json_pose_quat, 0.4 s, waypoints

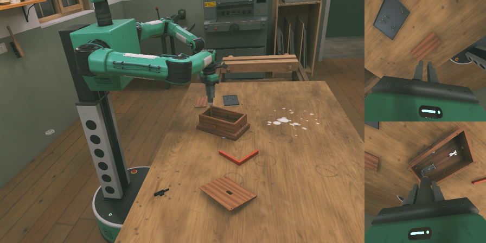R 537 80 192, 1 1 -100, 64 -77 0, 35. L 430 379 184, 0 0 -100, -76 -64 0, 12. Base. Camera 738 -1306 801, -23 85 -48, 97 21 -10
{"right": {"position": [0.537, 0.080, 0.192], "rotation": [0.002, -0.940, -0.342, -0.004], "gripper": 0.035}, "left": {"position": [0.430, 0.379, 0.184], "rotation": [0.001, 0.907, -0.422, 0.001], "gripper": 0.012}, "base": [0.000, 0.000, 0.000]}

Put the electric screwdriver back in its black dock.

{"right": {"position": [0.537, 0.073, 0.248], "rotation": [-0.002, -0.940, -0.342, -0.004], "gripper": 0.000}, "left": {"position": [0.431, 0.379, 0.184]}}
